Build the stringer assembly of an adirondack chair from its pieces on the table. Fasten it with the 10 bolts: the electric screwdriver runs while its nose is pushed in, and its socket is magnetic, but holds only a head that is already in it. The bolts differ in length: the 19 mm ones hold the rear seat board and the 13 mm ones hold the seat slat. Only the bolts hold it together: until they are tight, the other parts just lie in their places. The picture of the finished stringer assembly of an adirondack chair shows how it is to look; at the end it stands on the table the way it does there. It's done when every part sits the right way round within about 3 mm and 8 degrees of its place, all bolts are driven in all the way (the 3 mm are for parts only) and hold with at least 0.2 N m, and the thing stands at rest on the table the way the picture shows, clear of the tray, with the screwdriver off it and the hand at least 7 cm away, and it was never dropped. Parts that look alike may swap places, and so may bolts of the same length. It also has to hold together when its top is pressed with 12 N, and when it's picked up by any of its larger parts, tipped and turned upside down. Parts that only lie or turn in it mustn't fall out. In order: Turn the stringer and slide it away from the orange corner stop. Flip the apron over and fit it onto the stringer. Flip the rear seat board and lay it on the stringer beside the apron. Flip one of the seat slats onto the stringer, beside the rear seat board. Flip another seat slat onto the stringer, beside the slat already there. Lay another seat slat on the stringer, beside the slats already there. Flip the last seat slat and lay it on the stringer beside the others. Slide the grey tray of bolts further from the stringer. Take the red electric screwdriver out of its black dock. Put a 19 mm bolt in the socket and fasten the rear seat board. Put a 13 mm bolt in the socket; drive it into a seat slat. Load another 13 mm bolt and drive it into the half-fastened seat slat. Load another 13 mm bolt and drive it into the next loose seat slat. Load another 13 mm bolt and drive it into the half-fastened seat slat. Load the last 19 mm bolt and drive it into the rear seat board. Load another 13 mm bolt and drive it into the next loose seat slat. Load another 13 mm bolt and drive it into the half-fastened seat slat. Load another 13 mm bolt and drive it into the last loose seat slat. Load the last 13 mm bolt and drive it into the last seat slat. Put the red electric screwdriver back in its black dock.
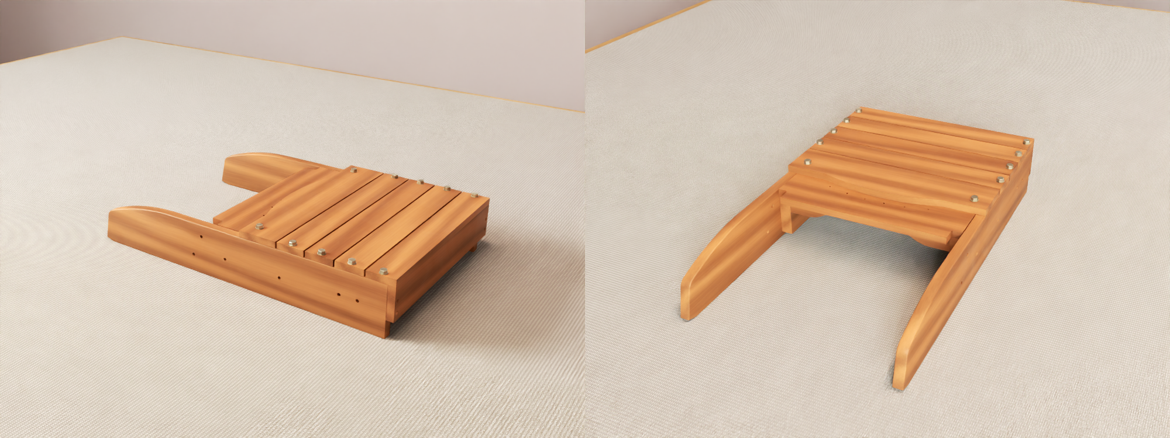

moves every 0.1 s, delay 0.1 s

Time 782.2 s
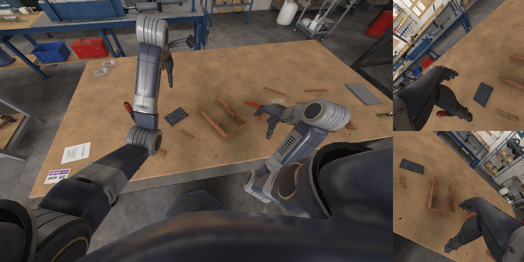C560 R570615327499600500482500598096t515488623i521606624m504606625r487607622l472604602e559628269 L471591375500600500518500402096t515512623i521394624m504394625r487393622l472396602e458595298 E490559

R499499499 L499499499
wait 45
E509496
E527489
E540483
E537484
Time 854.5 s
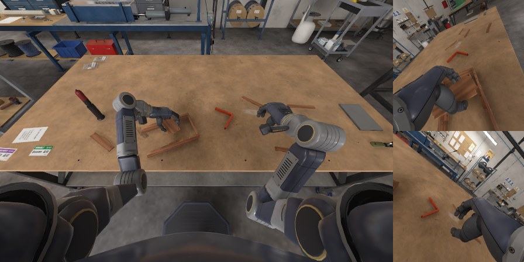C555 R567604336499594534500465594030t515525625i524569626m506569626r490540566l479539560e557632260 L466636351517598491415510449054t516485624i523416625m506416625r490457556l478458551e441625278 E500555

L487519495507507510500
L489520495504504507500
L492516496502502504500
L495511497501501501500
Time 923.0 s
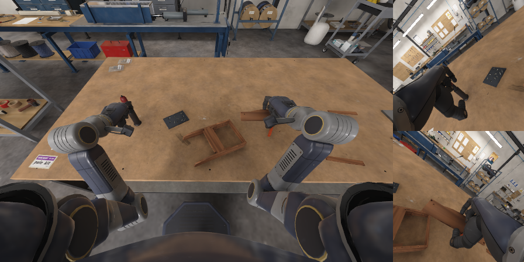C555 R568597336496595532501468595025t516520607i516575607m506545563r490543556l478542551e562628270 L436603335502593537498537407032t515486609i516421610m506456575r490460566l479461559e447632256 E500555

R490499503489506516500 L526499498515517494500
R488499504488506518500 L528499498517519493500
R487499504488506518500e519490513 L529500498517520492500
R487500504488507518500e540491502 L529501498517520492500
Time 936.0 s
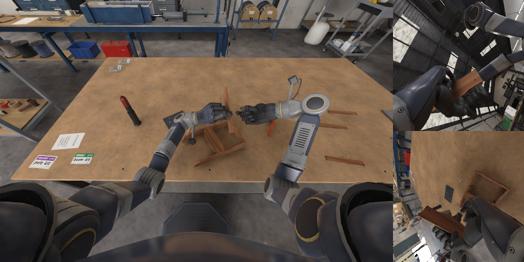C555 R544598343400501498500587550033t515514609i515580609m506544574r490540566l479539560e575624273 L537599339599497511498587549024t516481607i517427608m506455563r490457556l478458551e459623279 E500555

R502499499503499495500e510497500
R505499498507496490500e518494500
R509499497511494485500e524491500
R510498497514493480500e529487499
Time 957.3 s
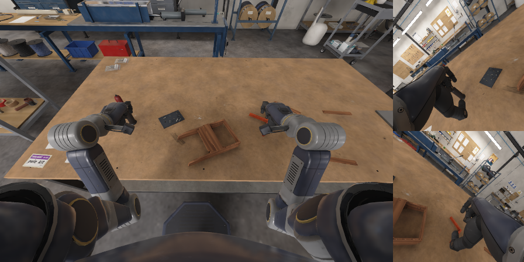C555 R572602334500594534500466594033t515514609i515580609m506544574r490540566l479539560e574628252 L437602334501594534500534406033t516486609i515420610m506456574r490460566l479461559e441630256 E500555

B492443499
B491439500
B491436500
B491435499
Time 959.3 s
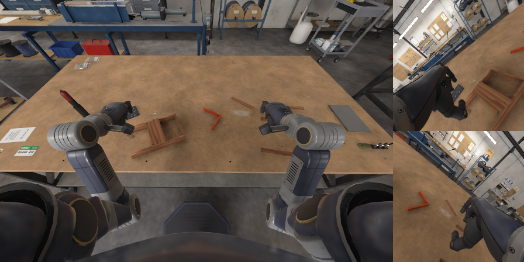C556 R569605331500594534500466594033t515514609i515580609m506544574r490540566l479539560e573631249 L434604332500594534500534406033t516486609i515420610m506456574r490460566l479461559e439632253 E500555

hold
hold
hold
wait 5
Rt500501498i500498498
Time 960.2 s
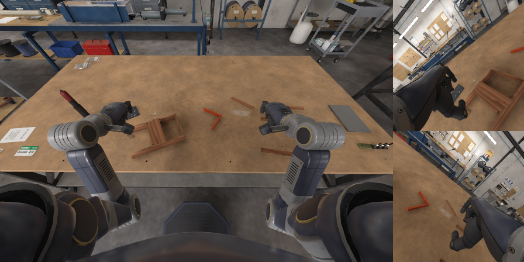C556 R569605331500594534500466594033t515514609i515580609m506544574r490540566l479539560e573631249 L434605332500594534500534406033t516486609i515420610m506456574r490460566l479461559e439632253 E500555

R503502499499500500500t501505497i501495498
R508506498498501500500i501495499
R516513498497502500500t501504499i501496500
R523519498495503501500t500503499i500497499
R529524497493503501500t500509498i501491497m500500497r500500498l500500498
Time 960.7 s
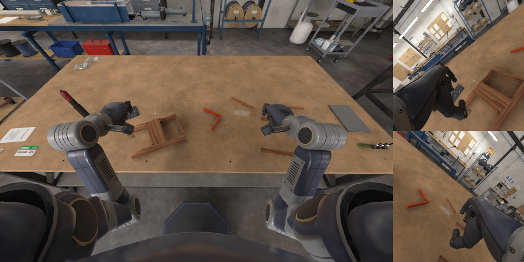C556 R572608331500595532501468595026t516519606i516575608m506544574r490540566l479539560e572631248 L434605332500594534500534406033t516486609i515420610m506456574r490460566l479461559e440632253 E500555

R534527497493504500500t501515496i502485494r500500497l500500497
R536529497492504500500t501514496m500500497r500500497l501500497
R535530496492504501500t500495502i499506503m500500502r500500502l500500502
R535530496492504501500m500500502r500500502l500500502
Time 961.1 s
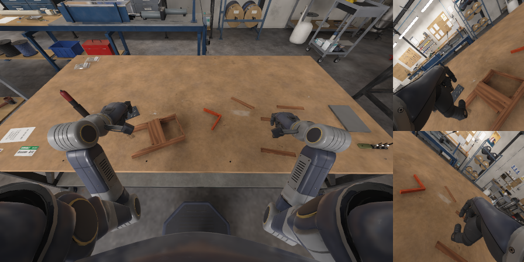C556 R586620330500598521507479598006t517532603i519562603m506544571r490540563l479539557e570632245 L434605332500594534500534406033t516486609i515420610m506456574r490460566l479461559e439632253 E500555

R535530496492504500500m500500502r500500502
R535529496492504500500m500500502r500500501l500500501
R534530497493504500500m500500501
R529532497494503500500m500500501
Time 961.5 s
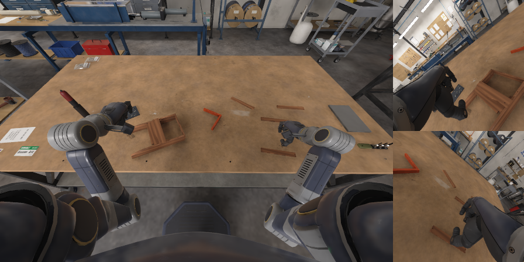C556 R602634328500600508513492599021t516522606i517572608m506544573r490540566l479539559e572632245 L434605332500594534500534406033t516486609i515420610m506456574r490460566l479461559e439632253 E500555

R522535497495503500500
R514536498497502499500
R506535498
R501528498
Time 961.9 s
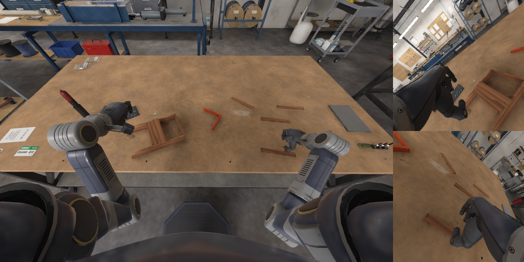C556 R612649327500600501517499599021t516522606i517572608m506544574r490540566l479539560e571632244 L434604332500594534500534406033t516486609i515420610m506456574r490460566l479461559e439632253 E500555

R500519499500500500500
R500510499
hold
hold
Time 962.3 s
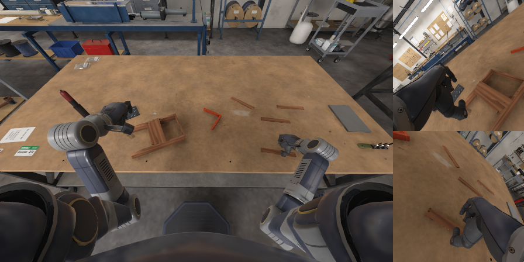C556 R613659327499600500517500599021t516522606i517572608m506544574r490540566l479539560e568633243 L434605332500594534500534406033t516486609i515420610m506456574r490460566l479461559e439632253 E500555

hold
hold
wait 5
R501503499
R503509497
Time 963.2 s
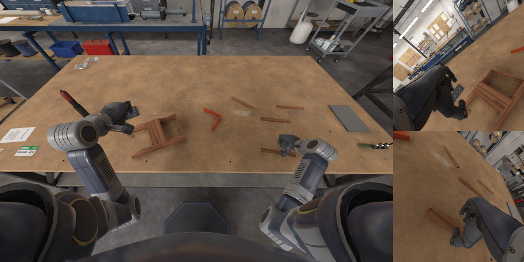C556 R613659327500600500517500599021t516522606i517572608m506544574r490540566l479539560e568633243 L434605332500594534500534406033t516486609i515420610m506456574r490460566l479461559e439632253 E500555

R504516496
R505521496
R504519497
R502514498
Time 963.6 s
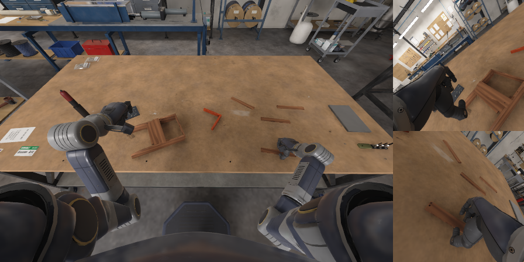C556 R615666326499600500517500599021t516522606i517572608m506544574r490540566l479539560e566633242 L434605332500594534500534406033t516486609i515420610m506456574r490460566l479461559e439632253 E500555

R500508499
R499504499
R499502499
hold
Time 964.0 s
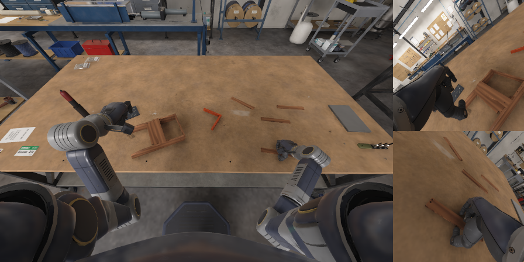C556 R615670325500600501517499599021t516522606i517572607m506544574r490540566l479539560e565633242 L434604332500594534500534406033t516486609i515420610m506456574r490460566l479461559e439632253 E500555

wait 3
Rt500502500i500499500
Rt501506499i501495499m500500498r500500498l500500499
Rt501511497i502490497m500500497r500500497l501500497
Rt501512496i502488496m500500497
Rt501510497i501491497m500500497r500500497l501501497
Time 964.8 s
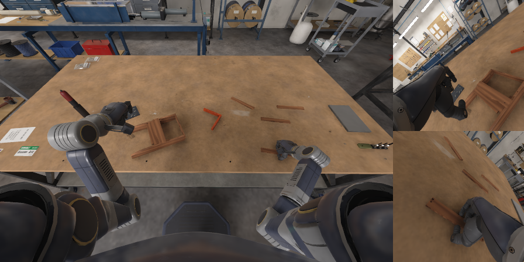C556 R615670325500600500517500599012t517528605i518566606m506544572r490540564l479539558e565633241 L434605332500594534500534406033t516486609i515420610m506456574r490460566l479461559e439632253 E500555

Rm500500497r500500497l501500497
Rt501509497i501491497m500500497
Rt501510497i501490497m500500497r500500497l500500498
Rt502511496i502489496m500500497l500500498
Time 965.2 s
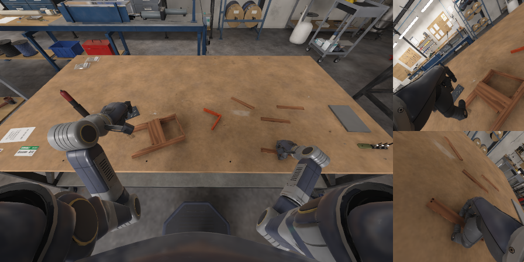C556 R615670325500600500517500599011t517529605i518566606m506544568r490540561l480539555e565633242 L434605332500594534500534406033t516486609i515420610m506456574r490460566l479461559e440632253 E500555

Rm500500497r500501497l500500498
Rt502512496m500500497l500501498
Rm500500497r500501498
Rm500501498
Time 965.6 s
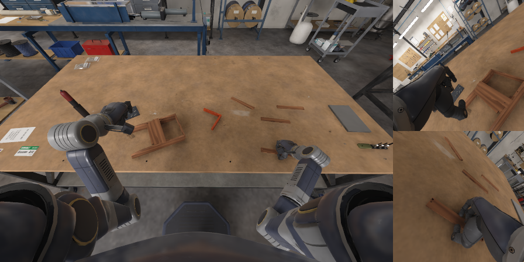C556 R615670325500600500517500599011t517529606i518566607m506544565r490541558l479540552e565633242 L434605332500594534500534406033t516486609i515420610m506456574r490460566l479461559e439632253 E500555

Rt501512495r500501499l500501499
Rm500501499
Rr499501499l500501499
R500499499r499501499
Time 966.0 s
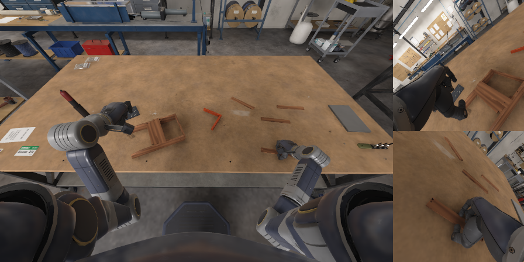C556 R615670325500600500517500599011t517529606i518566607m506545563r490542557l478541551e565633242 L434605332500594534500534406033t516486609i515420610m506456574r490460566l479461559e440632253 E500555

R500497499
R500493499r500501499
R500488499
R500482499
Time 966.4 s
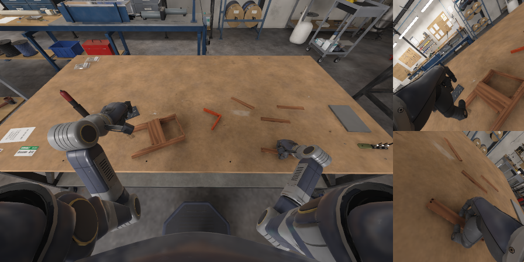C556 R615668325500600500517500599011t517529606i518566607m506545563r490542556l478542551e565633241 L434605332500594534500534406033t516486609i515420610m506456574r490460566l479461559e439632253 E500555

R500478500
R499477499
R499478499
R500483500
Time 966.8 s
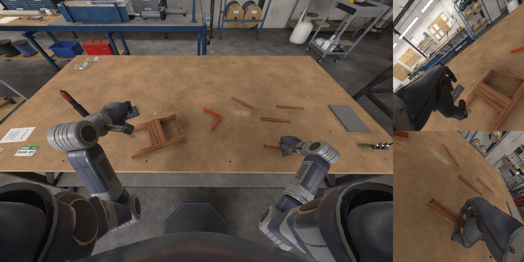C556 R615659325500600501517499599011t517529606i518566607m506545563r490543556l478542551e567633243 L434604332500594534500534406033t516486609i515420610m506456574r490460566l479461559e439632253 E500555

R500489500
hold
hold
hold
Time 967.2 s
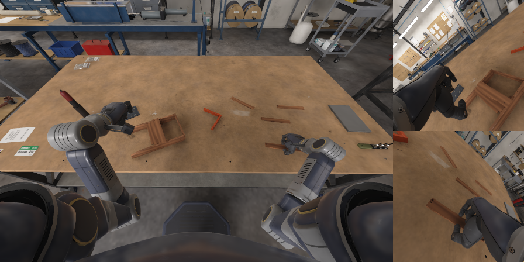C556 R615655325500600500517500599011t517529606i518566607m506545563r490543556l478542551e569632244 L434605332500594534500534406033t516486609i515420610m506456574r490460566l479461559e439632253 E500555

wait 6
Lt500498498i500502498
R496498500500500502500 L501500500500500498500t501495498i501505498
R490496501500500504500 L504501502499501494500
R481493504501499508500 L508503504498502488500t500496499i500504499
R471491506501499512500 L512505507497503483500t500499499i500502499
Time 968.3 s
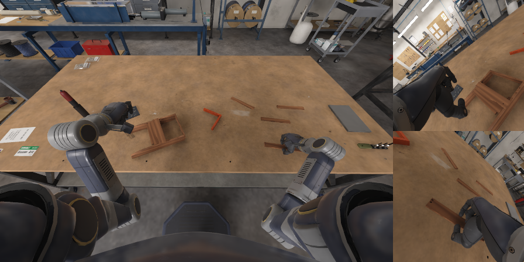C556 R613654326497600500517500599011t517529606i518566607m506545563r490543556l478542551e569632244 L435605332504594533501533406027t516482607i516424608m506456574r490460566l479461559e439632254 E500555

R463489508501499515500 L516507509497504479500t500497499i501504499m500500499r500500499l500500499
R459489509502499517500 L518508510497504476500t500494498i501507498m500500497r500500497l500500497
R457489510502498518500 L519509510496504475500t500491498i501509497l501500497
R457488510502498519500 L519509510496504474500t501492498i501507498m500500497r500500497
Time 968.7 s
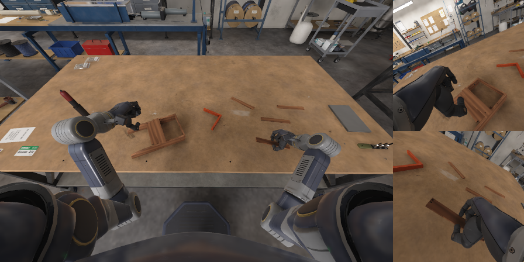C556 R597650330476597502515502599011t517529606i518566607m506545563r490543556l478542551e569632245 L443608336534590527505527404021t516479606i517429607m506456573r490460565l479461558e440632254 E500555

R457487509502498519500 L520509510496504474500t500503501i499495502m500500502r500500502l500500502
R457487509501499519500 L520509511496505474500t500506502i499493503r500500502l500500502
R456487509501499519500 L520510511497505475500m500500503
R456488509502498518500 L520511511497504475500r500500502l500500501
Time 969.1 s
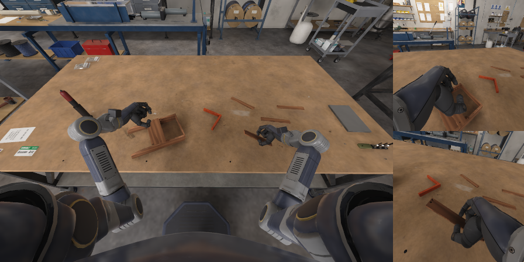C556 R577644334449586503512503599011t517529606i518566607m506545563r490543556l478542551e567633246 L453611341568571518507518402018t517476606i517429607m506457573r490460564l479461558e441633253 E500555

R456489509502498518500 L521511510496504474500l500500501
R455489510502499519500 L521511510496504474500
R456488510502499519500 L521511511496504475500
R456488509502499519500 L521511512496504475500
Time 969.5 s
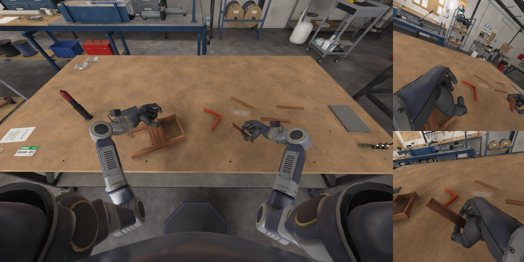C556 R557639339428569503508504600011t517529606i518566607m506545563r490543556l478542551e564633245 L464615346591540509506509401021t517478606i517428608m506457574r490460566l479461559e444633250 E500555

R456489508502498518500 L523510511496504476500
R456489509502498518500 L526509509496503478500
R456490510502499519500 L531507506497502482500
R456490510502499519500e500500498 L535504504498502487500
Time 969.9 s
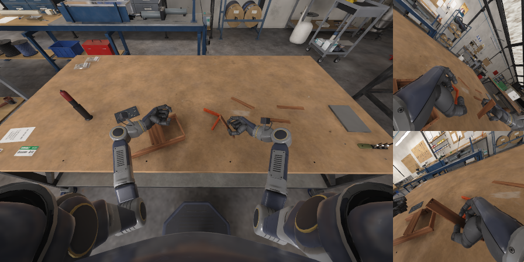C556 R537633343411546502504503600011t517529606i518566607m506545563r490543556l478542551e562634244 L475619350600506501501502400021t517479606i517428608m506457574r490460566l479461560e445633250 E500555

R456490509502499518500 L537500502499501493500
R457490510502499518500 L537498500
R458490509501499517500 L531497498
R462491508501500516500 L521498498
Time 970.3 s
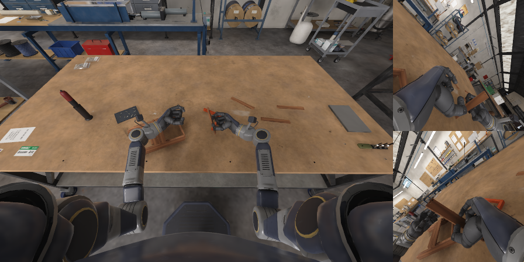C556 R517628348402520501501501600011t517529606i518566607m506545563r490543556l478542551e561634245 L490619352600493499499500400021t517479606i517428608m506457574r490460566l479461560e447634248 E500555

R470493506502500512500 L511499499
R479495504501500508500
R489496502501500504500
hold
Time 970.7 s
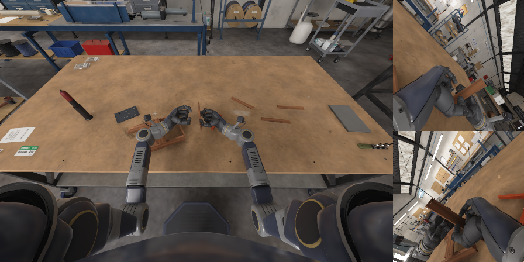C556 R503624351400501500500501600011t517529606i518566607m506545563r490543556l478542551e562633248 L496619352600493500500500400021t517479606i517428608m506457574r490460566l479461560e447634248 E500555

hold
hold
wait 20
L502499499
L505499499500500499500
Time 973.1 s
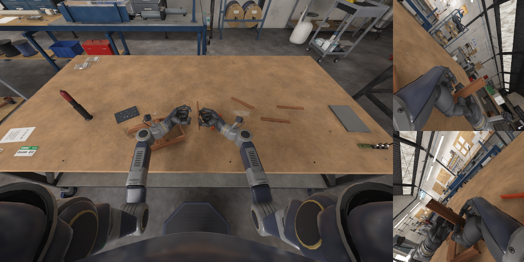C556 R502624351400500500500500600011t517529606i518566607m506545563r490543556l478542551e562633248 L496619352600493500500500400021t517479606i517428608m506457574r490460566l479461560e447634248 E500555

L510498499
L513498499499500499500
L514498499
L513499500
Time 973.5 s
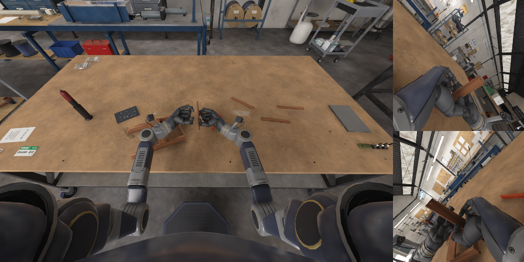C556 R502624351400500500500500600011t517529606i518566607m506545563r490543556l478542551e562633248 L500618352600492500500499400021t517479606i517428608m506457574r490460566l479461560e447634248 E500555

L510499500
L508498499
L506498498
L504499499
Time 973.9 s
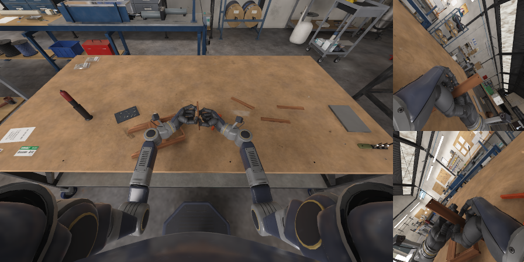C556 R502624351400500500500500600011t517529606i518566607m506545563r490543556l478542551e561633248 L505618352600492500500499400021t517479606i517428608m506457574r490460566l479461560e448634248 E500555

hold
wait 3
Lt500498500i500503500
Li500502499
Lt501493498i501506498m500500498r500500498l500500498
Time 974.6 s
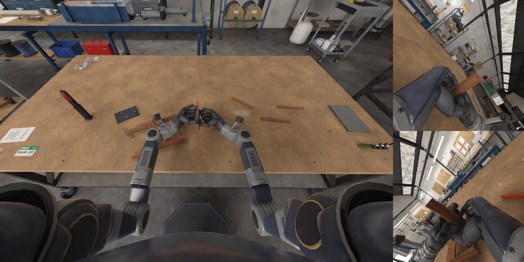C556 R502624351400500500500500600011t517529606i518566607m506545563r490543556l478542551e561633248 L506618352600492500500499400021t516478606i517428608m506457574r490460566l479461560e448634248 E500555

Lt501489497i502510496m500500497r500500497l500500497
Lt501488496i502511496m500500497l501500497
Lt501491498i501508498m500500497r500500497l501499497
Lt500495499i500505499m500500497r500500497
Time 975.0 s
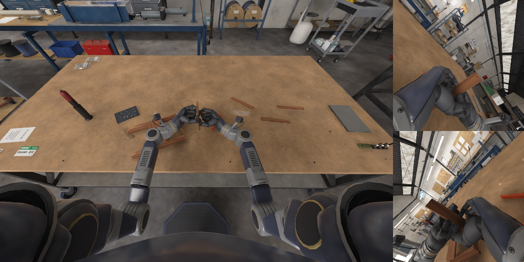C556 R502624351400500500500500600011t517529606i518566607m506545563r490543556l478542551e561633248 L506618352600492500500499400011t517471605i518434606m506456571r490460564l479461557e448634248 E500555

Lt501492498i501508498m500500497l500500498
Lt501492497i502509497m500500497r500500497l500500498
Lt501489496i502512496m500500497l500500498
Lm500500497r500499497l500499498
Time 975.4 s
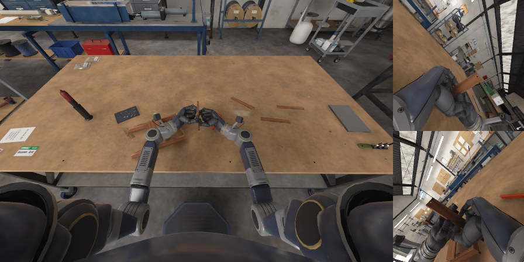C556 R503624351400500500500500600011t518529606i518566607m506545563r490543556l478542551e561633248 L506618352600492500500499400010t518470606i518434607m506456568r490460561l479460554e448634248 E500555

Lt501488495i502512495m500500497r500499497l500499498
hold
Lm500499498r499499498l500499499
hold
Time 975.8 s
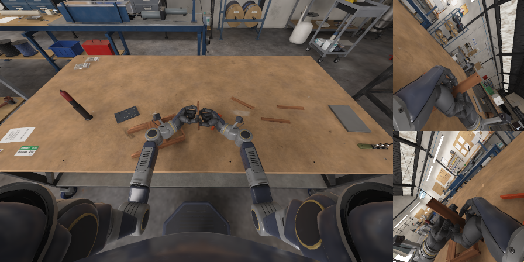C556 R503624351400500500500500600011t518529607i518566607m506545563r490543556l478542551e561633248 L506618352600492500500499400009t518470606i518435607m506456564r490459557l479459552e448634248 E500555

Lm500499499r499499499l500499499
Lr500498499
Ri502490496
hold
Lt501489496
Lt500495498i500506498
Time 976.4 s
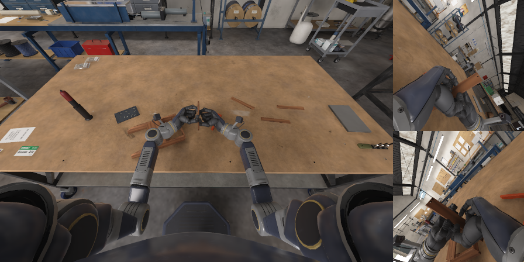C556 R503624351400500500500500600011t518529607i518566607m506545563r490543556l478542551e561633248 L506618352600492500500499400010t518470606i518435608m506455563r490457556l478458551e448634248 E500555

Rt500512494 Lt500501500i500501500
Lt500502500i500498500
Ri501489496 Lt500502500i500497500
hold
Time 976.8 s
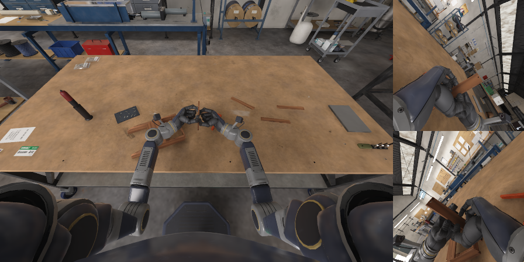C556 R502624351400500500500500600011t518530606i518566607m506545563r490543556l478542551e561633248 L506618352600492500500499400013t518472606i518433608m506455563r490457556l478458551e448634248 E500555

hold
hold
hold
L501499499
hold
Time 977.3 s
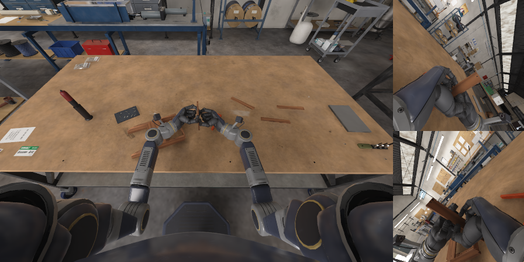C556 R502624351400500500500500600011t517530606i518566608m506545563r490543556l478542551e561633248 L506618352600492500500499400014t518473606i518432608m506455563r490457556l478458551e448634248 E500555

L501499499
L501499499
hold
hold
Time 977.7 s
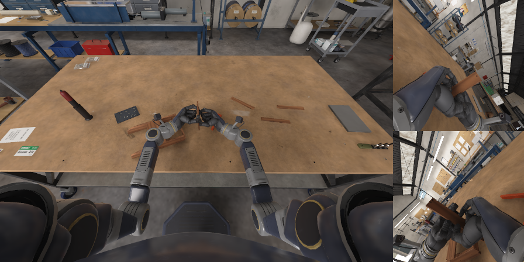C556 R502624351400500500500500600011t517530606i518566608m506545563r490543556l478542551e561633248 L507618352600492500500499400014t518473606i518432608m506455563r490457556l478458551e448634248 E500555

Rt501511495
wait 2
Lt500499500i500501500m500501511r500503510l501503509
Lt500496499i500504499m500501510r500503509l501503508
Lt500491497i501509497m500501505r500502505l500501504
Lt501488496i502511495m500500497r500499497l500499498
